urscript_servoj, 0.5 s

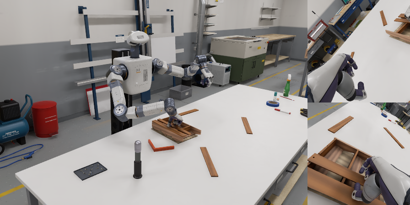R joints 47 26 -41 84 79 -90 -36, 527 -94 57, -24 -3 -97, 16 98 -7, 16, tips 16 25 107, 17 68 107, 6 45 63, -10 43 56, -21 42 51. L joints 41 65 -14 116 75 -89 13, 499 340 257, 0 -1 -100, -94 34 0, 23, tips 16 -20 107, 17 -74 107, 6 -43 74, -10 -40 66, -21 -39 59. Torso joints 631. Base. Camera 1551 -1438 815, -63 70 -33, 74 67 3
servoj([0.8224, 0.4481, -0.7231, 1.4711, 1.3799, -1.5680, -0.6282]) # right
rq_move(211) # right
set_thumb([0.016, 0.025, 0.107]) # right
set_index([0.017, 0.068, 0.107]) # right
set_middle([0.006, 0.045, 0.063]) # right
set_ring([-0.010, 0.043, 0.056]) # right
set_little([-0.021, 0.042, 0.051]) # right
servoj([0.7158, 1.1323, -0.2366, 2.0238, 1.3105, -1.5524, 0.2328]) # left
rq_move(193) # left
set_thumb([0.016, -0.020, 0.107]) # left
set_index([0.017, -0.074, 0.107]) # left
set_middle([0.006, -0.043, 0.074]) # left
set_ring([-0.010, -0.040, 0.066]) # left
set_little([-0.021, -0.039, 0.059]) # left
set_torso([0.631])
set_base([0.000, 0.000, 0.0000])

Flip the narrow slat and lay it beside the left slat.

servoj([0.8646, 0.4430, -0.7742, 1.4692, 1.3278, -1.6257, -0.5685]) # right
rq_move(208) # right
set_thumb([0.016, 0.024, 0.107]) # right
set_index([0.017, 0.069, 0.107]) # right
set_middle([0.006, 0.044, 0.067]) # right
set_ring([-0.010, 0.041, 0.060]) # right
set_little([-0.021, 0.040, 0.054]) # right
servoj([0.7178, 1.1313, -0.2378, 2.0247, 1.3097, -1.5538, 0.2341]) # left
set_thumb([0.015, -0.020, 0.107]) # left
set_index([0.016, -0.075, 0.107]) # left
set_base([0.000, 0.000, -0.0001])
